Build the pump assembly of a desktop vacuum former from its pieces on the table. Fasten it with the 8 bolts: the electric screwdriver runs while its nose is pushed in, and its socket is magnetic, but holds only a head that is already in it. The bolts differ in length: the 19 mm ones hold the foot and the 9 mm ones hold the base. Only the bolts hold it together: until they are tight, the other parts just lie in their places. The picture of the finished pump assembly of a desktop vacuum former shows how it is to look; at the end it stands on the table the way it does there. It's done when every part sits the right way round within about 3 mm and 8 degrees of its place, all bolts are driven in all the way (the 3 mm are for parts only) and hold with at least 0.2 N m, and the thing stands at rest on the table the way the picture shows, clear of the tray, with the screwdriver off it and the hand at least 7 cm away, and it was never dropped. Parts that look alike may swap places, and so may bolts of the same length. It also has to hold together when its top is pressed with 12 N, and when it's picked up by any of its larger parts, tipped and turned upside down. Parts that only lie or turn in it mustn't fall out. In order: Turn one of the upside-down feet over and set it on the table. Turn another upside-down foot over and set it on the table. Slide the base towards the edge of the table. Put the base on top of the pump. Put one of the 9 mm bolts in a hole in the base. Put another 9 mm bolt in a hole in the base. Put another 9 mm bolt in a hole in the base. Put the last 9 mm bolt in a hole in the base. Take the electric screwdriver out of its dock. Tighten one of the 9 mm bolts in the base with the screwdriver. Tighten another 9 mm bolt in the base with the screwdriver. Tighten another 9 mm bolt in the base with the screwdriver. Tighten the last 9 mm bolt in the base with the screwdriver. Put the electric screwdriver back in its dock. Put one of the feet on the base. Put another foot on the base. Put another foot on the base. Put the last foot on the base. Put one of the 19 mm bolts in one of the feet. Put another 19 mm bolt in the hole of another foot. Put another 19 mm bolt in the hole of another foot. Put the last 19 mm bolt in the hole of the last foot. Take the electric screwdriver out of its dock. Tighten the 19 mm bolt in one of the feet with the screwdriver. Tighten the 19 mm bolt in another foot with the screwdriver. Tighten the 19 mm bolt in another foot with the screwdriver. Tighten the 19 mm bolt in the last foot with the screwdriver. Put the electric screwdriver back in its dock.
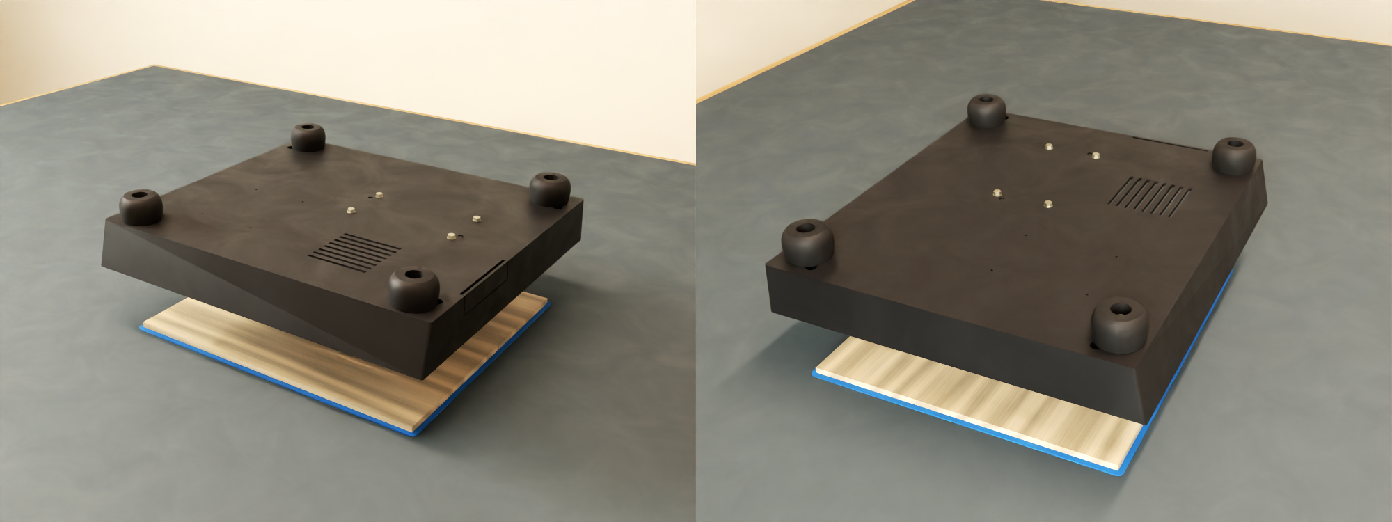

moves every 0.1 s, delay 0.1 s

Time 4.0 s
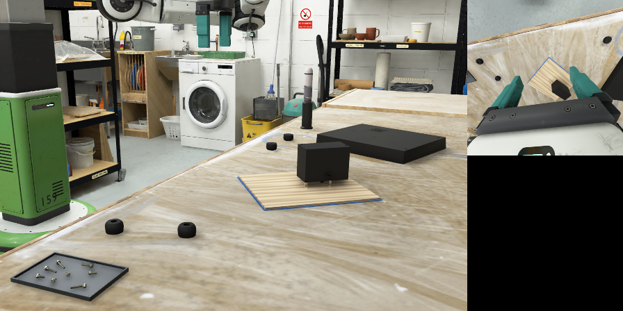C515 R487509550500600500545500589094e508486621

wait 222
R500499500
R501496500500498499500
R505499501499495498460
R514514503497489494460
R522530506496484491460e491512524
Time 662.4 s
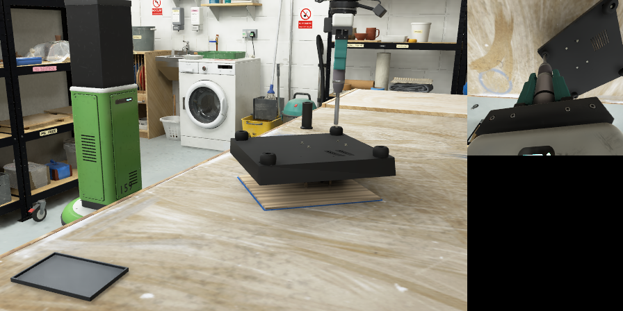C515 R566523560498600501479500402031e566464642

R500501500
R500501500
hold
hold
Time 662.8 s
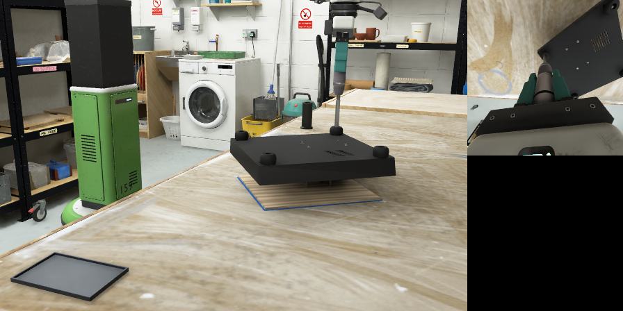C515 R566524560498600500479500402031e566464642

hold
hold
hold
hold
R500500500
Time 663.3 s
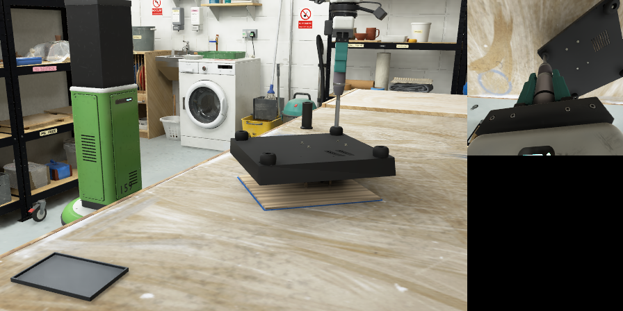C515 R566524560498600500479500402031e566464642

R500501501
R500502501
hold
R499502501
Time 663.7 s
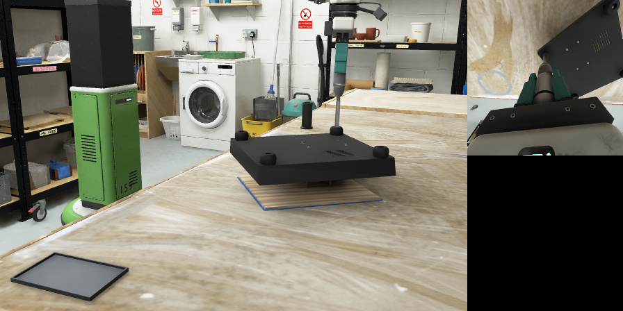C515 R566525560499600500479500402031e566465642

R499503500
R499503500
R500503500
R500503500
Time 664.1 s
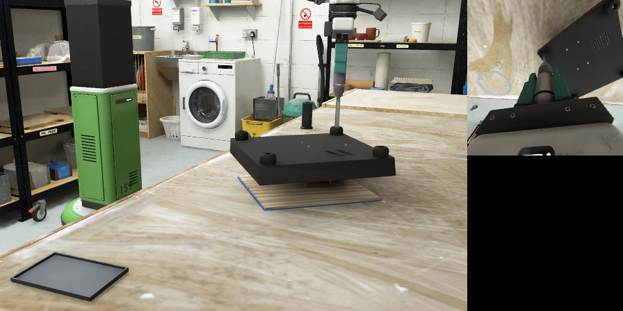C515 R566525560499600500479500402031e565465642

R500504500
R500504501
hold
R500503502
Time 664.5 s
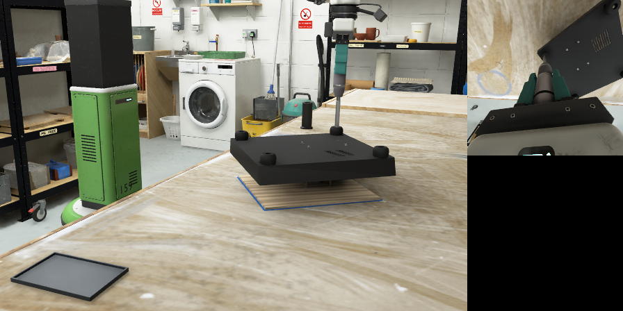C515 R566525560498600500479500402031e565465642

hold
R499503501
R498503500
hold
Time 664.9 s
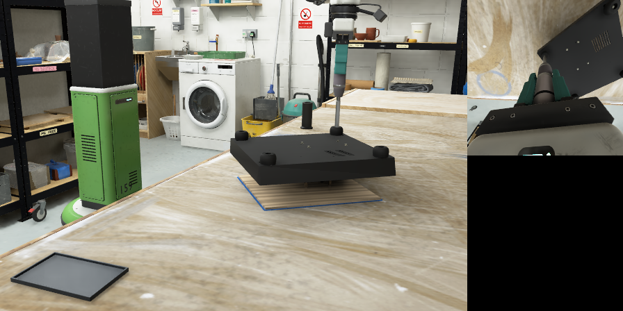C515 R566525560498600500479499402031e565465643

R499502499
R500502500
R501503500
hold
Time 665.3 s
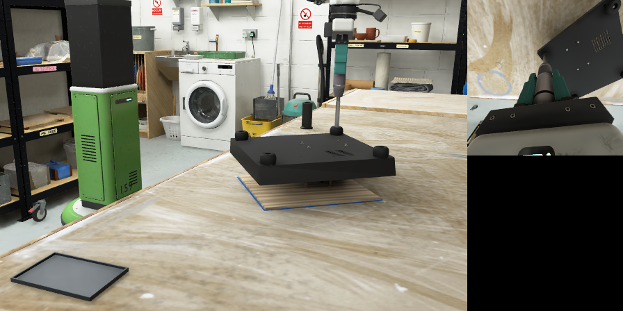C515 R566525560499600500479500402031e565465642

R500503501
hold
hold
hold
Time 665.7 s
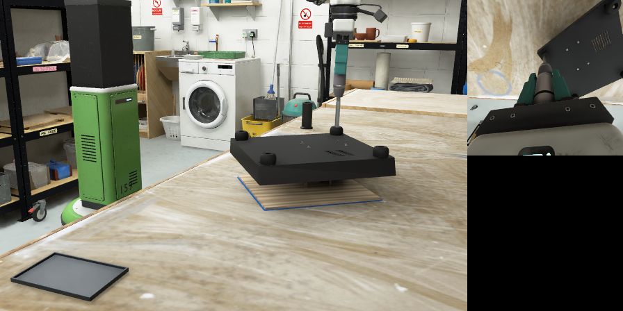C515 R566526560498600500479500402031e565465642

hold
hold
R500503500
hold
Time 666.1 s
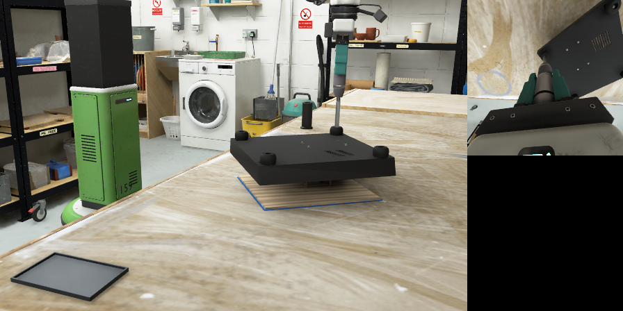C515 R566526560498600500479500402031e565465642

hold
hold
R500503501
hold
